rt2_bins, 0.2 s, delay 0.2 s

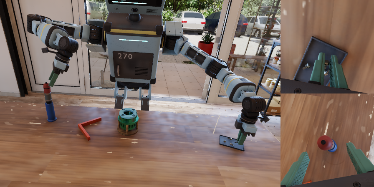R 422 -398 230, 22 -45 -87, -90 -43 0, 72. L 557 571 29, 1 0 -100, 99 -13 1, 11. Base. Camera 1282 64 609, -90 0 -44, -3 100 5

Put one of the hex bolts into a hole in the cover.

0 128 128 128 128 128 128 88 123 99 138 114 138 165 255 128 128 128
